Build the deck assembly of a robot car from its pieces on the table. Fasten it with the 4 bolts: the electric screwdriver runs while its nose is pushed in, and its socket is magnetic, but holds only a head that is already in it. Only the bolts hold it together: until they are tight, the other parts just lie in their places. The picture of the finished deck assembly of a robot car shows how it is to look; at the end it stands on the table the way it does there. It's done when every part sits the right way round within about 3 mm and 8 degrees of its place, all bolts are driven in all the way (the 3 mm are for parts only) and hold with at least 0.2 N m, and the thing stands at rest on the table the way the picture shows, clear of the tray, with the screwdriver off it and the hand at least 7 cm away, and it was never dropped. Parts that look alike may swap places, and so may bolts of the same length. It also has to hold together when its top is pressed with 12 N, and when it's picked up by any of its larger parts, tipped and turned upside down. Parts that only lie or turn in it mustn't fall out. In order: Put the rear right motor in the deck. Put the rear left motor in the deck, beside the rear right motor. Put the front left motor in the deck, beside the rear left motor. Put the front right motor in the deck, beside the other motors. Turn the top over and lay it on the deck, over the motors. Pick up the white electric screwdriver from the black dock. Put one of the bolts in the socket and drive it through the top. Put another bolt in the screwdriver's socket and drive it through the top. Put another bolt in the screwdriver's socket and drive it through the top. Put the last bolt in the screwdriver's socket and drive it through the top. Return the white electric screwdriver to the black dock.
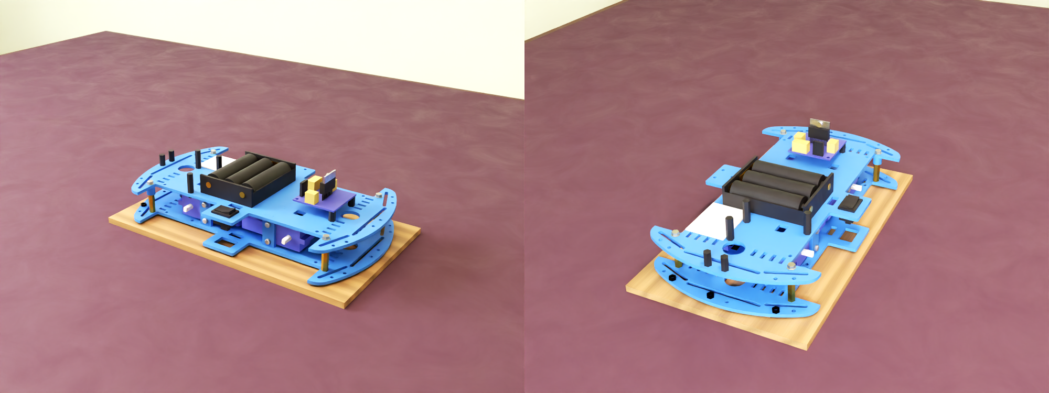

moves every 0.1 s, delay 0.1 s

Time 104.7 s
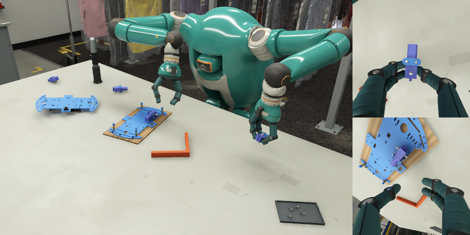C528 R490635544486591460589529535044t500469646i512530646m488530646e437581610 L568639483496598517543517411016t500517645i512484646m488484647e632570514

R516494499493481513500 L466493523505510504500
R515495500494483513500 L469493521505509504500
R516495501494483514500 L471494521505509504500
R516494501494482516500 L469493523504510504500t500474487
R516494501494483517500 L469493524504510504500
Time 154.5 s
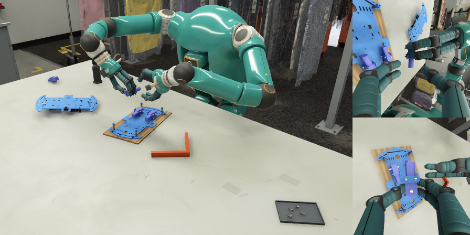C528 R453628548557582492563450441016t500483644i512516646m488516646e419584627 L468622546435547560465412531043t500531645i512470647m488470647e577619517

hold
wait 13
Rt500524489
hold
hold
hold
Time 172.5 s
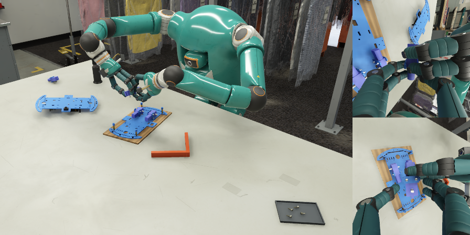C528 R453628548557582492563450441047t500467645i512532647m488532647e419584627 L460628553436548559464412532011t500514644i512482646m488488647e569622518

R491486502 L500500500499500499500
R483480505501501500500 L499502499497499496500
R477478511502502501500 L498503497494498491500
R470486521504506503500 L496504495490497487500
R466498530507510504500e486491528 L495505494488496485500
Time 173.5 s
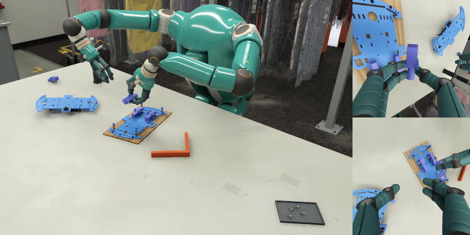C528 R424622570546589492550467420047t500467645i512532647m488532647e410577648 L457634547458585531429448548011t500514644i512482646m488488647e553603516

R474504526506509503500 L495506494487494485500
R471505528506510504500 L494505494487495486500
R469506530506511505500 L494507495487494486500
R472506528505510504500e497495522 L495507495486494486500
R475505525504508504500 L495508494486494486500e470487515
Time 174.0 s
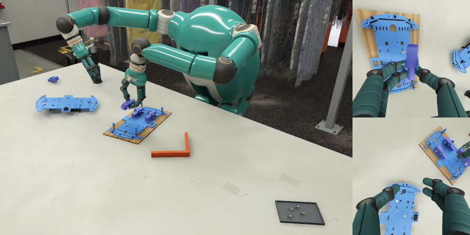C528 R409625585538592494535479409047t500467645i512532647m488532647e408575660 L455638543482598505414482548011t500514644i512482646m488488647e536594521

R473505526505509504500e498496519 L496512494488495488500
R469508531506511504500 L498519496491496491500t500476487
R470503528504511505500 L497514498494498496500
R476507526504510504500 L501519500
R476504524504510504500 L501511500
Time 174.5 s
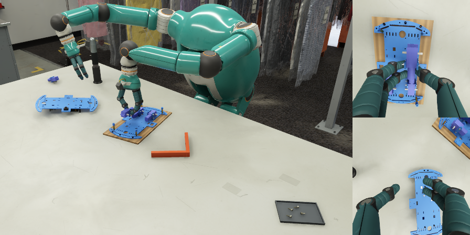C528 R393628600530595495519489402047t500467645i512532647m488532647e407574670 L454646541496599490410501544011t500514644i512482646m488488647e528593526

R473504527504510505500
R471505530504511505500
R471506531504511505500
R474506528503510504500e502496514 Lt500476488
R476505525503510504500
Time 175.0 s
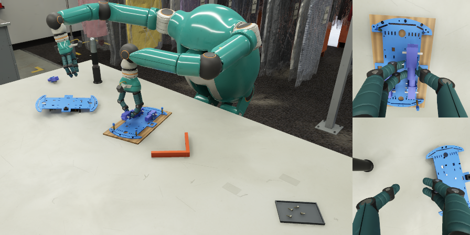C528 R378631615521598497500497400047t500467645i512532647m488532647e407573679 L454647541496599490410500544011t500514644i512482646m488488647e528594526

R473505527503511504500
R469507530503512505500
R470508529503511505500
R475506526502509505500
R475505526502510505500
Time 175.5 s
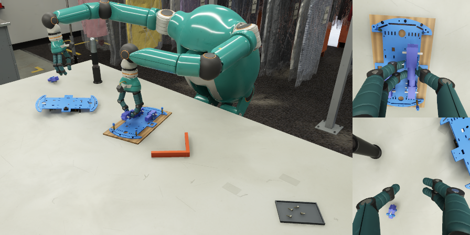C528 R364634628514599498481501402047t500467645i512532647m488532647e408574683 L454647541496599490410500544011t500514644i512482646m488488647e528594526

R471505530502511505500
R468507533502512505500
R467507534502513506500
R469509533502513506500e500502501
R471510530502512506500
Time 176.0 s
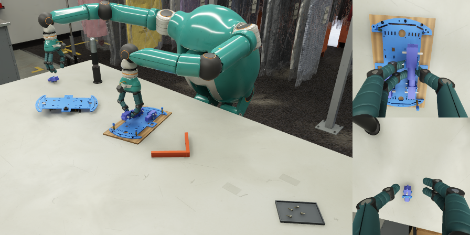C528 R346638647503600500458501409047t500467645i512532647m488532647e408576687 L454647541496599490410500544011t500514644i512482646m488488647e528594526

R481513518501508504500 Lm500523489
R492515507 L499499499
R498511500
L500500500i500523490
hold
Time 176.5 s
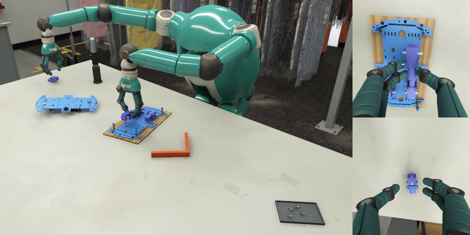C528 R341644652500600500451500413047t500467645i512532647m488532647e408578686 L454647541496599490410500544011t500514644i512482646m488488647e528595526

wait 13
Li500523489
hold
hold
hold
Lm500523488
hold
hold
hold
hold
hold
hold
hold
hold
hold
hold
hold
hold
L499501500500500498500
L497505501498500494500
L496509502497500493500t500477489
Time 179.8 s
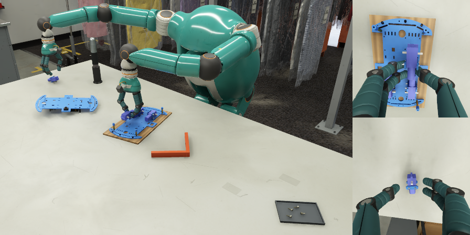C528 R341643652499600500452500413047t500467645i512532647m488532647e408578686 L454647541497599490410501544011t500514644i512483646m488488647e528595526

L497512501
L499512500
L501510500
L500506500500500500500
hold
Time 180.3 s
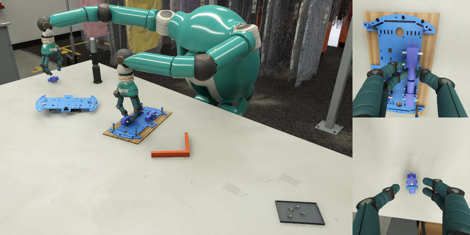C528 R341643652499600500452500413047t500467645i512532647m488532647e408578686 L453652541503599488411508544011t500514644i512483646m488488647e524596529

hold
L499501500
L498501501
hold
hold
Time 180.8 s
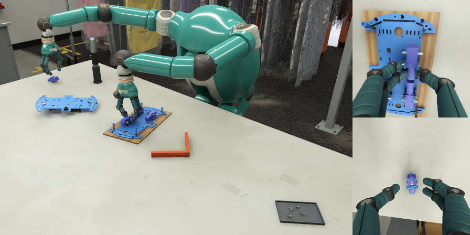C528 R341643652499600500452500413047t500467645i512532647m488532647e408578686 L453653542503599488410508544011t500514644i512483646m488488647e523596530

hold
L501500501
L501501501
hold
L500500501501500499500
L499500501503500499500
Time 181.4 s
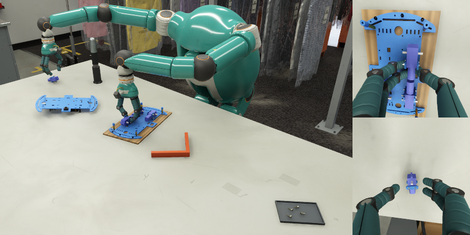C528 R341643652499600500452500413047t500467645i512532647m488532647e408578686 L453653542503599488411508544011t500514644i512483646m488488647e523597529

L499499500505500498500
L499499499506500497500
L499500498506500497500
L499500498506500498500
L499500498
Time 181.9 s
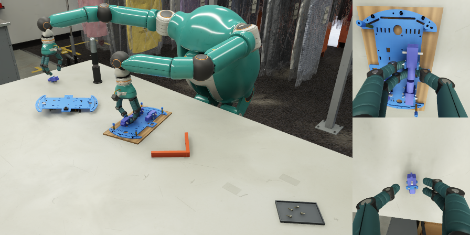C528 R341643652499600500452500413047t500467645i512532647m488532647e408578686 L453653541508600498411508545011t500514644i512483646m488488647e522597531

hold
L500501500498500500500
hold
L500501500
hold
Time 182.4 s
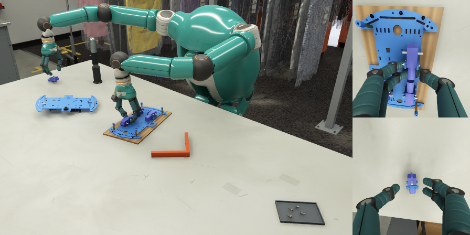C528 R341643652499600500452500413047t500467645i512532647m488532647e408578686 L453653541508600498411508545011t500514644i512483646m488488647e522597531

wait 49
Li500524488
hold
hold
hold
hold
hold
hold
hold
hold
hold
hold
R500502500 Lt500483493i500517492m500517492
R500508500 Lt500495498i500505498m500505498
R499515500 Lt500501500i500499500m500499500
R499520500 Lt500502500i500498500m500498500
R500520499 L500500500t500503500i500496500m500497500
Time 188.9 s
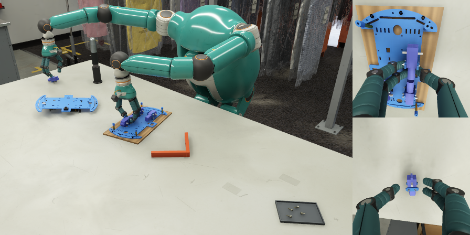C528 R341647652499600500452500413047t500467645i512532647m488532647e407580685 L453653541508600498411508545013t500515645i512482646m488487647e522597531

R500516499 L500495500t500504500i500496500m500495500
R500511499 L500488500t500509500i500493500m500489499
L500481500i500496500
R500501500 L500479499m500494500
L500482499
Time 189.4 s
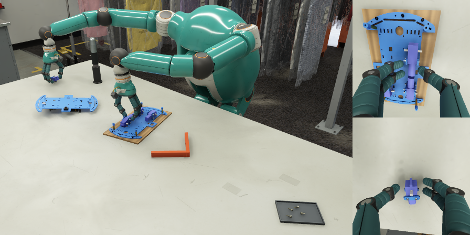C528 R341654652499600500452500413047t500467645i512532647m488532647e407583684 L453649541508600498411508545030t500524645i512475646m488478646e522595531

Rt500504501i500495500m500495500 L500488500
L499494500
Rt500504500i500495500m500495500 L500498500
Rt500505500i500495500m500495500 Lt500500501
Rt500505500i500495500m500495500
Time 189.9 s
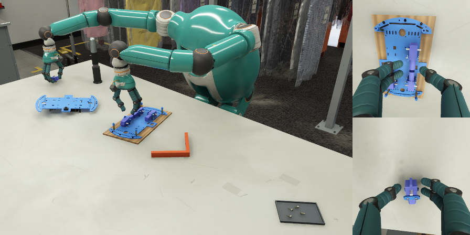C528 R341654652499600500452500413039t500471646i512528647m488527647e407583684 L453643541508600498411508545033t500526645i512475646m488475647e521592531

Rt500505500i500495500m500495500
Rt500505500i500495500m500495500
Rt500505500i500495500m500495500
Rt500505500i500495500m500495500
Rt500505500i500495500m500495500
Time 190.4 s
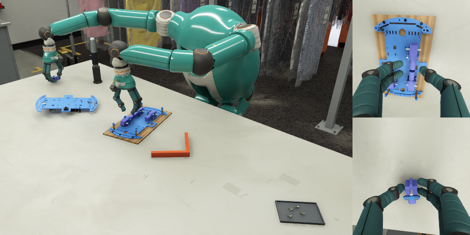C528 R341654652499600500452500413023t500479646i512520647m488519647e407583684 L453643541508600498411508545033t500526646i512475646m488475647e521592530

Rt500505500i500495500m500495500
Rt500502499i500499499m500499499
Rt500512495i500491497m500491497
Rt500522489i500483493m500483493
Rt500528485i500478490m500478490
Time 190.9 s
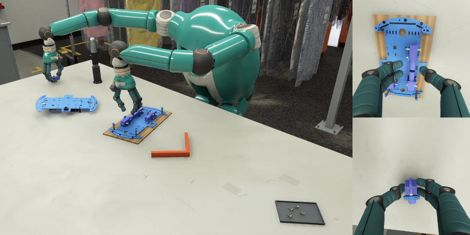C528 R341654652499600500452500413018t500482645i512517647m488517647e407583684 L453643541508600498411508545033t500526646i512475646m488475647e521592530

Rt500526486
Rt500526487
Rm500478491
hold
hold
hold
Rm500478490
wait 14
Ri500478490
hold
hold
hold
hold
hold
hold
hold
Rt500525488
hold
hold
hold
hold
hold
hold
hold
hold
hold
R500496500 L499499501500498501500t500505500i500495500m500495500
R500488500 L497496502502493501500
